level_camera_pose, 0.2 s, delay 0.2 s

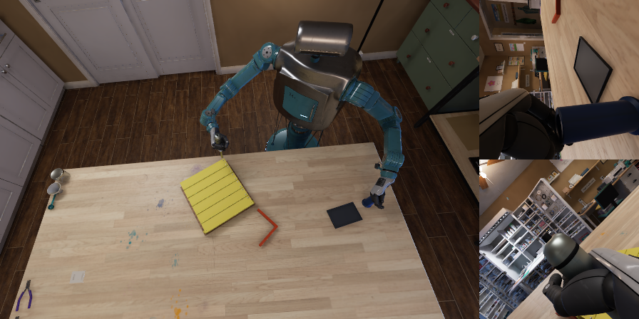R -96 919 537, 90 5 -44, -44 6 -89, 0, tips 35 64 103, 20 38 68, 5 37 67. L 608 1067 281, 30 67 -68, 86 13 50, 0, tips 15 -56 117, 23 -49 123, 4 -53 124. Base. Camera 1157, -5 89 45, 100 6 0
R476730384590505456456506411000t500500500i500500500m500500500 L652767320530567432586513550000t500500500i500500500m500500500 B500500500

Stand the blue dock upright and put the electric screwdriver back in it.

Rt499502499i501507489m500509490 L654765320530568433586512550041t501539508i498475503m500481502
